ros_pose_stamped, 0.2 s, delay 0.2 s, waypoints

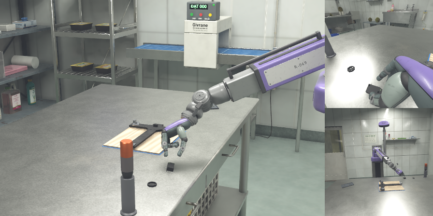R 586 372 56, -24 58 -78, 94 35 -2, 14, tips 15 24 122, 15 71 123, 6 36 87, -9 31 78, -18 32 70. Base. Camera 56 1738 652, 37 -89 -28, -92 -38 -1
pose: {position: {x: 0.5863, y: 0.3724, z: 0.0557}, orientation: {x: -0.541, y: -0.773, z: -0.179, w: 0.277}}
gripper: {position: 0.0143}
thumb: {thumb_x: 0.0152, thumb_y: 0.0241, thumb_z: 0.1219}
index: {index_x: 0.0151, index_y: 0.0708, index_z: 0.1231}
middle: {middle_x: 0.0060, middle_y: 0.0361, middle_z: 0.0872}
ring: {ring_x: -0.0086, ring_y: 0.0314, ring_z: 0.0785}
little: {little_x: -0.0182, little_y: 0.0322, little_z: 0.0705}
base: {forward: 0.0000, left: 0.0000, turn_left: 0.000}

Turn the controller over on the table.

pose: {position: {x: 0.5904, y: 0.3793, z: 0.0379}, orientation: {x: -0.536, y: -0.757, z: -0.217, w: 0.303}}
thumb: {thumb_x: 0.0157, thumb_y: 0.0235, thumb_z: 0.1218}
index: {index_x: 0.0152, index_y: 0.0716, index_z: 0.1229}
middle: {middle_x: 0.0060, middle_y: 0.0361, middle_z: 0.0873}
ring: {ring_x: -0.0086, ring_y: 0.0313, ring_z: 0.0782}
little: {little_x: -0.0180, little_y: 0.0323, little_z: 0.0707}
base: {forward: 0.0001, left: -0.0004, turn_left: 0.000}
